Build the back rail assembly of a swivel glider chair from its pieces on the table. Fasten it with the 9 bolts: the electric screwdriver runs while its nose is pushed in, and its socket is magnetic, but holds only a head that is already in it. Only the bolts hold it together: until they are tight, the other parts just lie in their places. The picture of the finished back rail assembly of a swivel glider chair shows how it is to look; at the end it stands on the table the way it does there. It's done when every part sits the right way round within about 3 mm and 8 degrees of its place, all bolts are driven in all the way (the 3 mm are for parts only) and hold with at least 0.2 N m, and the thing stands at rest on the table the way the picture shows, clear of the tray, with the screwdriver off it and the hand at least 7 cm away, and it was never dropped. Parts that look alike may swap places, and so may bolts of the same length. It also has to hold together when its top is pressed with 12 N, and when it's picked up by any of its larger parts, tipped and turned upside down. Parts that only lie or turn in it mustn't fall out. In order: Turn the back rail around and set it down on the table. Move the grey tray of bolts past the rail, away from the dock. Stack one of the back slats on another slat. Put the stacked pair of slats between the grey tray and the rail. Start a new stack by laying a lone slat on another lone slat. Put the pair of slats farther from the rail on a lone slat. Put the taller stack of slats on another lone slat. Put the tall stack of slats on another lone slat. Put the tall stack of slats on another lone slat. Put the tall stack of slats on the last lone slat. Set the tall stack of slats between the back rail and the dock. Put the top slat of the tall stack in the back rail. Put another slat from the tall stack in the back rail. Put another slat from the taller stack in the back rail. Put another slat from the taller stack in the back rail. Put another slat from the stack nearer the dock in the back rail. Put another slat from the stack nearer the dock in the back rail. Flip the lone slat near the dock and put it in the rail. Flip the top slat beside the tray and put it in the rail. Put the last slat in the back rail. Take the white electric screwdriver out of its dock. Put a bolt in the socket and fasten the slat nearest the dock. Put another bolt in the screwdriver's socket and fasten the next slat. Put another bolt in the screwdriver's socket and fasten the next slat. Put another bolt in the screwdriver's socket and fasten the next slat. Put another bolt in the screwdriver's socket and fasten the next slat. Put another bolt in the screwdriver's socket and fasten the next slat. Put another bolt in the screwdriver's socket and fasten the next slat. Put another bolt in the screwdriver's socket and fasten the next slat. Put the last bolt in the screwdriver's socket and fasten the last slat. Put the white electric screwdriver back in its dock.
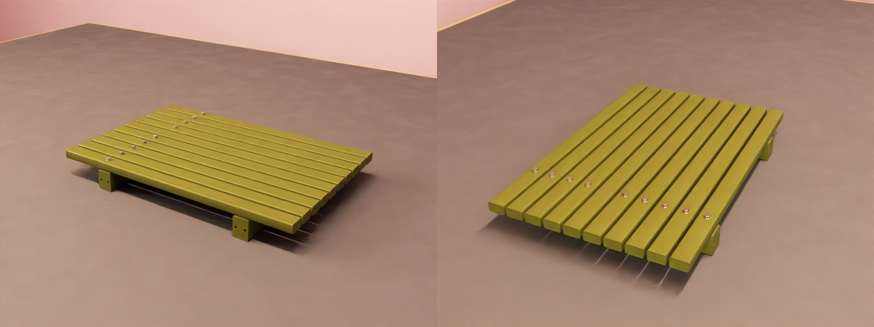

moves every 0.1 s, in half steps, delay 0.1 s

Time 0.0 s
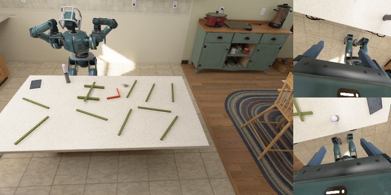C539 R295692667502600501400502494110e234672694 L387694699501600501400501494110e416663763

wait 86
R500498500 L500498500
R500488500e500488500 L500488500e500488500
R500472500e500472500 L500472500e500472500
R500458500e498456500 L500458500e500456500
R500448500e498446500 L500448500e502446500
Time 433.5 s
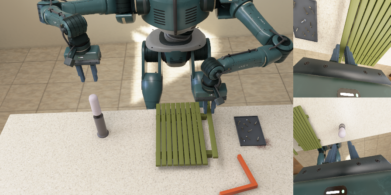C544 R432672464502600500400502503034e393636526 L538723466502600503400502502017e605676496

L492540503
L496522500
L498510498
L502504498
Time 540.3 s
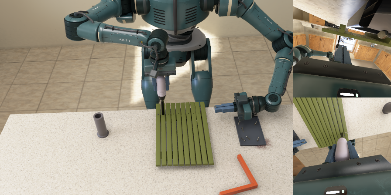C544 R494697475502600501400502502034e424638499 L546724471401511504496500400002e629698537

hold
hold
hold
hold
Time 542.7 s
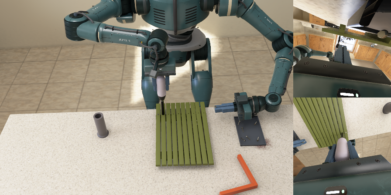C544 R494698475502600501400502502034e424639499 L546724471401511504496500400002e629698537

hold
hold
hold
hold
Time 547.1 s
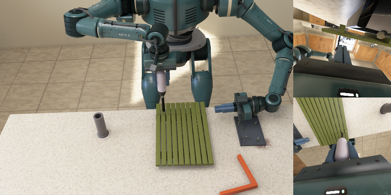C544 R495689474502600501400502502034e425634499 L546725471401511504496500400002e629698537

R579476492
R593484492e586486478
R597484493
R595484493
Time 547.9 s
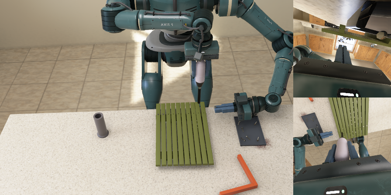C544 R533680472502600501400502502034e461629493 L546725471401511504496500400002e629698537

R536498497
R514500497
R502502498
R500504500
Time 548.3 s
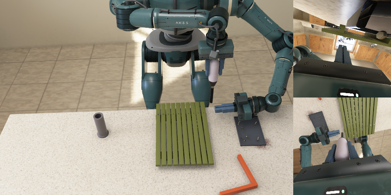C544 R542680471502600501400502502034e471630495 L546725471401511504496500400002e629698537

hold
hold
hold
R500500500
hold
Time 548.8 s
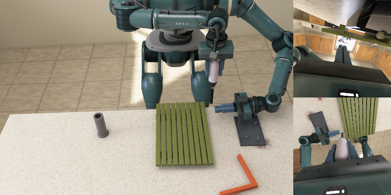C544 R542680471502600501400502502034e471630494 L546725471401511504496500400002e629698537

hold
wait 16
R506500498
R516504499
R520510499
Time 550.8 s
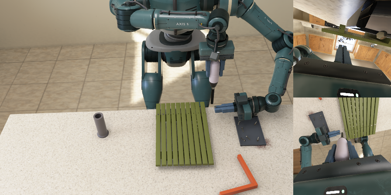C544 R543681471502600501400502502034e472631495 L546725471401511504496500400002e629698537

R518514499
R510512499
R504510498 L500498500
R500506500
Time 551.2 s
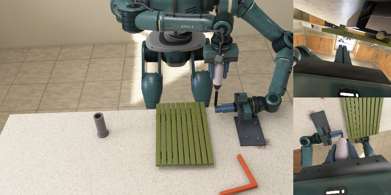C544 R546684471502600501400502503034e475632495 L546725471401511504496500400002e629698537

R500502502
R500500502
R500502500
hold
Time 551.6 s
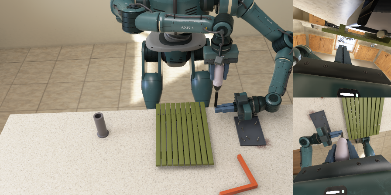C544 R546685471502600501400502502034e475633495 L546724471401511504496500400002e629698537

R500500500
R500500500500488500500
R500500498500474500500
R502498500500466500500
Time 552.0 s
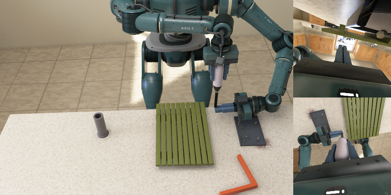C544 R546685470502600501400502496034e475633495 L546725471401511504496500400002e629698537

R504498502500464500500e502498502
R502500502500464500500
R500500502500464498500
R498500502500464498500
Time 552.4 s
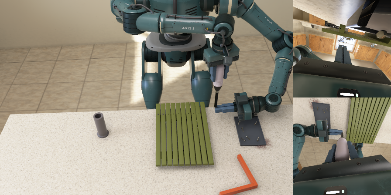C544 R547685471501600501405501469034e476634495 L546725471401511504496500400002e629698537

R498500500500464500500
R498500500500464500500
R500498498500466500500
R500500500500504500500e504496502 L500498500500500502500
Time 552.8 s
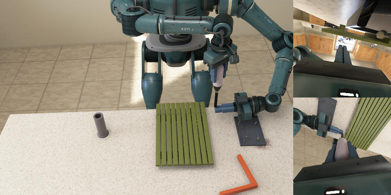C544 R547685470502600501417502444034e475635494 L546725471401511504496500400002e629698537

R500500500500554500500
R500500502500584500500
R500500500500590500500e502488502
R500500500500590500500
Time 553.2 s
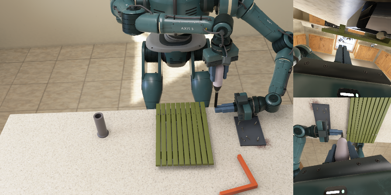C544 R546685471502600501401502483034e475634495 L546725471401511504496500400002e629698537

R500500502500590500500
R500500502500590500500e502488504
R500498500500590500500
R500498500500536500500
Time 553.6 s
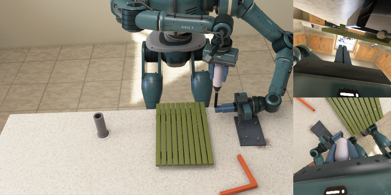C544 R546686471502600500413502550034e475632495 L546724471401511504496500400001e629698537

R500498500500460498500
R500500500500420498500e498508496
R500500500500410500500
R502498500500406500500
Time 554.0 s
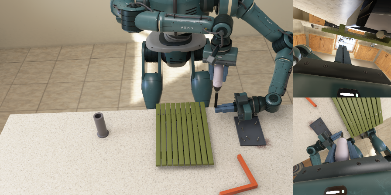C544 R546686471502600500402502522034e475632495 L546724471401511504496500400001e629698537

R500498500500404500500e502508496
R500498500500430500500
hold
R502498500500494500500
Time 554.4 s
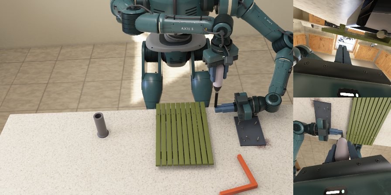C544 R547686471502600501406502465034e475634494 L546724471401511504496500400001e629698537

hold
hold
hold
hold
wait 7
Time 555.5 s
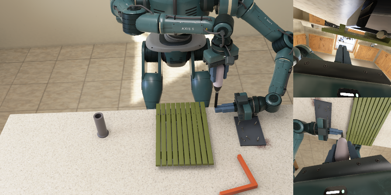C544 R547686470502600501407502464034e476634495 L546724471401511504496500400001e629698537

hold
hold
hold
hold
hold
hold
hold
hold
hold
hold
hold
hold
R500496500
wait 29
R500498500 L498502500500500500514
L498502500500500500511
L500500500
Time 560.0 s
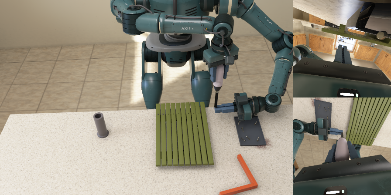C544 R547685470502600501407502464034e476634495 L546725471401510504496500400008e629698537

hold
hold
L510500499500500498500
L524498498
R494498502 L537496493493500489500
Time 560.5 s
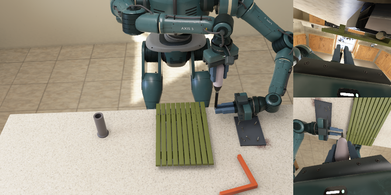C544 R547685470502600501407502464034e475634494 L546725471401511504496500400012e629698537

R488498501 L543498485484502477500
R468496502500506500500 L538498475474506464500
R446496504502512500500 L528502470471510456500
R424498503502516500500e422490493 L524504466469514452500e508458467
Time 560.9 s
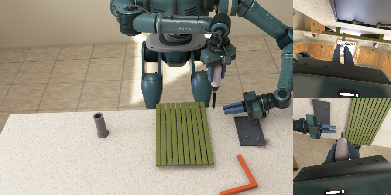C544 R543685471502600501406502466034e471634494 L555724468404528503493489401012e633692536

R408500502500522500500 L529504464467516450500
R400500503500526500500 L528502466469518450500
R397498505500526502500 L528502466473522450500
R397500505500526502500e405492517 L529500464476524448500
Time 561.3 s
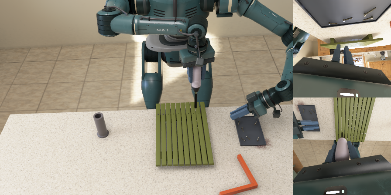C544 R524686471503600501402503481034e452633493 L561725461421562503474472408012e634684528

R401502505502524500500 L531500464476526448500
R421504504502520500500 L530498466480530448500
R448510502500514502500 L529496464483530451500
R472512502 L531496464486530449500
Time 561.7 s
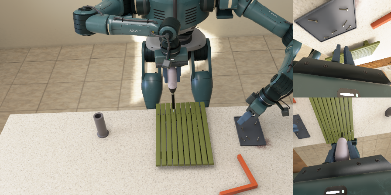C544 R505686472503600501400503498034e432633497 L566726454448585503449471419012e629679518

R490508501500502500500 L532498468488532449500
R498504500 L528504472491530455500
R500502498 L524514474495526462500
R500502498 L517522481498518472500
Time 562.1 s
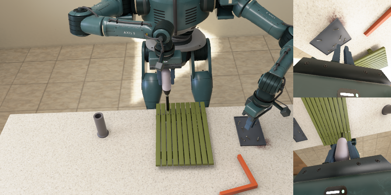C544 R499689473502600500400502502034e429634498 L574726446488599502421491439012e622675508

L509526491499508486500
L502520498
R502498500
L500500500500500500500
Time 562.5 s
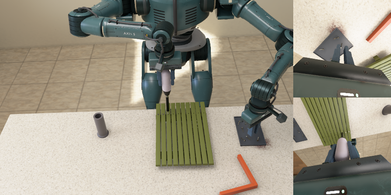C544 R499689472502600500400502502034e429634498 L576731444501600501416502446012e619675505

hold
hold
hold
hold
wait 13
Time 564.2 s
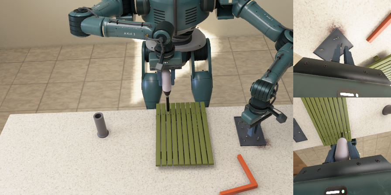C544 R500689472502600500400502502034e429634497 L576731444501600501416502446012e619675505

hold
hold
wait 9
L500502500e502494500
R500502506 L498514504
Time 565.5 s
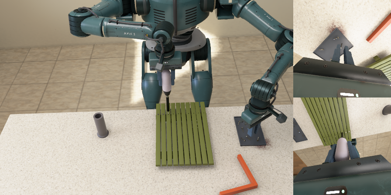C544 R500689472502600500400502502034e429634497 L576731444501600501416502446012e619675505

R499506510 L498530506
R499506508 L495538508
R502504506 L495538508
R500504504 L498528506
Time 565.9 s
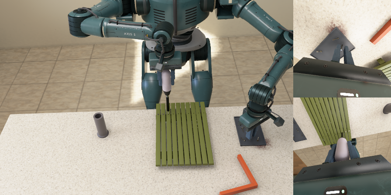C544 R500691474502600500400502502034e428634498 L576737445501600501416502446012e618677506

R500502502 L500514502
R500502502 L500508500
L500506500
R500502500 L500504500
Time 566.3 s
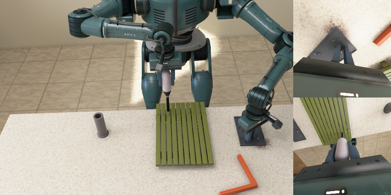C544 R500692474502600500400502502034e428635497 L575741445501600501416502446012e618679506

L500504500
hold
hold
hold
hold
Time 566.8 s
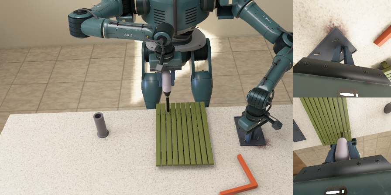C544 R500692474502600500400502502034e428635497 L575742445501600501416502446012e618679506

hold
hold
hold
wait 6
R500502500
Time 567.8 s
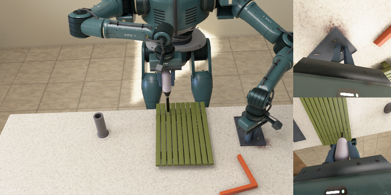C544 R500692474502600500400502502034e428635497 L575742445501600501416502446012e618679506

R500506502
R500506502
L500502498
hold
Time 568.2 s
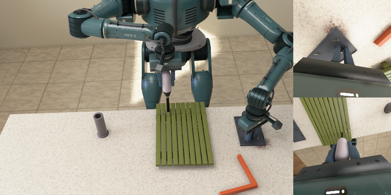C544 R500692474502600500400502502034e428635497 L575742445501600501416502446012e618679506

hold
R500506500
hold
hold
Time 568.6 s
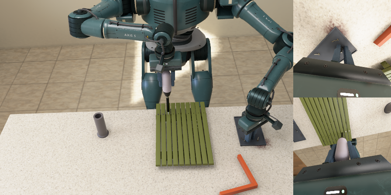C544 R500692474502600500400502502034e428635497 L575741445501600501416502446012e618679506

hold
hold
hold
hold
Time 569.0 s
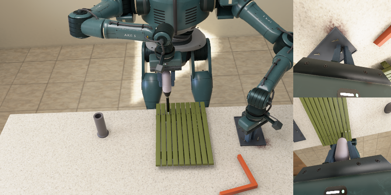C544 R500692474502600500400502502034e428636497 L575742445501600501416502446012e618679506

hold
R500502500
R500500500
R500500498
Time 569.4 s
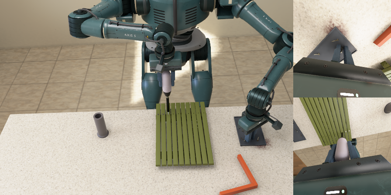C544 R500692474502600500400502502034e428635497 L575742445501600501416502446012e618679506

R500498498
R500498500
hold
hold
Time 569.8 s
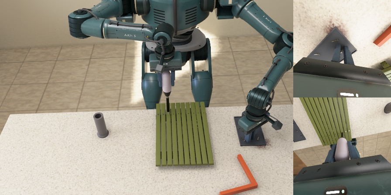C544 R500692474502600500400502502034e428635497 L575741445501600501416502446012e618679506

hold
hold
hold
hold
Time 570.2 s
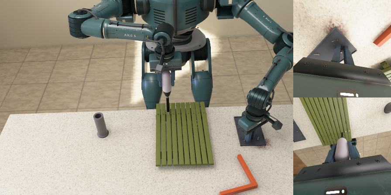C544 R500692474502600500400502502034e428635497 L575741445501600501416502446012e618679506

hold
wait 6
R498504500
R498506500
hold
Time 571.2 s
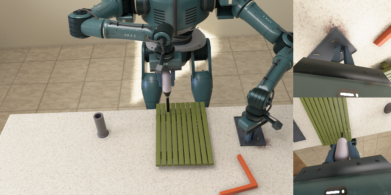C544 R500692474502600500400502502034e428636497 L575742445501600501416502446012e618679506

hold
hold
hold
hold
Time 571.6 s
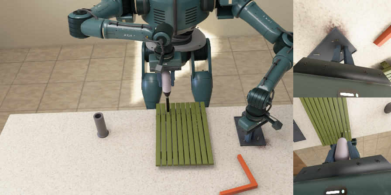C544 R499692474502600500400502502034e428636497 L575742445501600501416502446012e618679506

hold
hold
hold
hold
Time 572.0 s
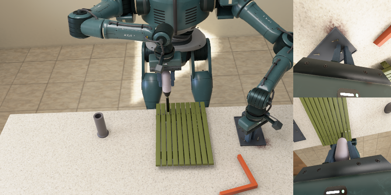C544 R499692474502600500400502502034e428636497 L575742445501600501416502446012e618679506

hold
hold
R500502500
R500500498
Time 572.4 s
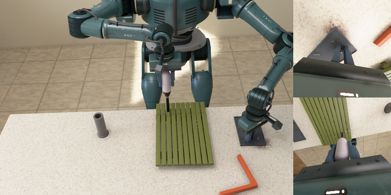C544 R499692474502600500400502502034e428636497 L575742445501600501416502446012e618679506

R500500498
R500498498
R500498500
hold
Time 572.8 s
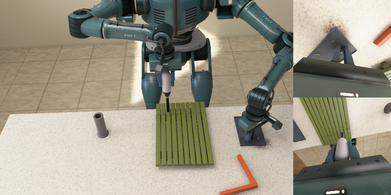C544 R499692474502600501400502502034e428636497 L575742445501600501416502446012e618679506

R500498502
hold
hold
hold
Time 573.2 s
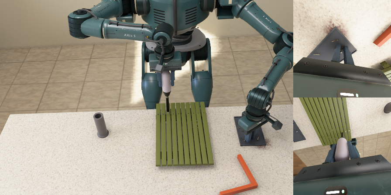C544 R499692474502600500400502502034e428636497 L575742445501600501416502446012e618679506

hold
hold
hold
hold
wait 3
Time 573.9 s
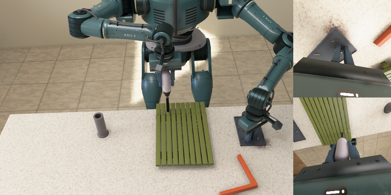C544 R499692474502600500400502502034e428636497 L575742445501600501416502446012e618679506

R500500500e502494500
R502504500
R502504500
hold
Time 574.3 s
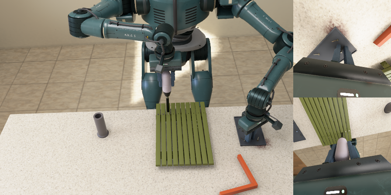C544 R499693474502600500400502502034e428635497 L575742445501600501416502446012e618679506

R500500500
hold
hold
hold
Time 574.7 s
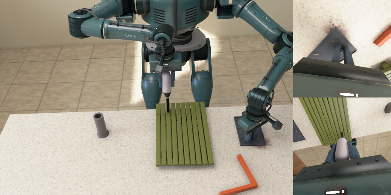C544 R500693475502600500400502502034e428635497 L575742445501600501416502446012e618679506

hold
hold
hold
L500502500500502500488
R500500500
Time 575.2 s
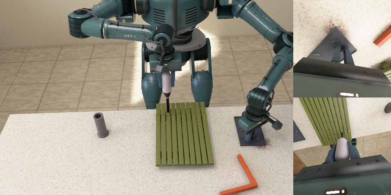C544 R500693475502600500400502502034e428635497 L575742445501600501416502446012e618679506

R500502500
R498504500
R498506500 L502498502
R500504500 L502494502
